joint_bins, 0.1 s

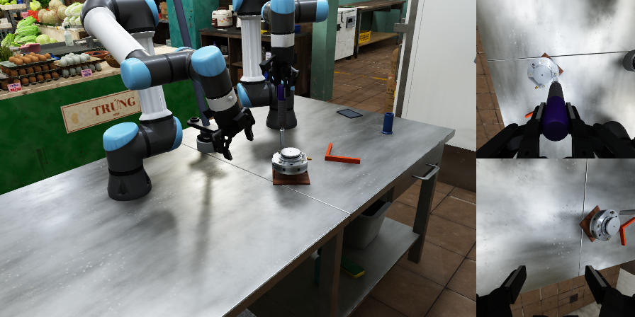R joints -9 -12 119 104 70 -9, 463 -264 231, -1 34 -94, 1 94 34, 85. L joints 35 -3 99 96 90 121, 372 42 309, 1 0 -100, -100 6 -1, 31. Camera 1184 -959 673, -65 62 -43, 70 71 -4

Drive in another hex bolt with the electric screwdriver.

128 128 128 128 128 128 254 128 128 128 128 128 128 0
